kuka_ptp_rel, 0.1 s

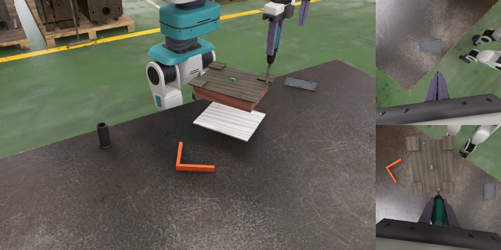R joints 103 8 -92 45 -80 99 -152, 598 -101 330, 0 0 -100, -16 99 0, 27. L joints 69 73 -55 110 -91 106 -15, 400 390 261, -1 1 -100, -76 -65 0, 2. Torso joints 404. Base. Camera 1230 -1032 802, -61 52 -59, 65 76 0

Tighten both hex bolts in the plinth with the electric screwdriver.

R: PTP_REL {A1 -0.12, A2 -0.06, A3 -0.03, A4 0.03, A5 -0.05, A6 -0.12, A7 0.08}
R: GRIP(17.0)
L: PTP_REL {A1 -0.02, A2 0.03, A3 0.00, A4 -0.03, A5 0.00, A6 -0.03, A7 -0.05}
L: GRIP(0.1)
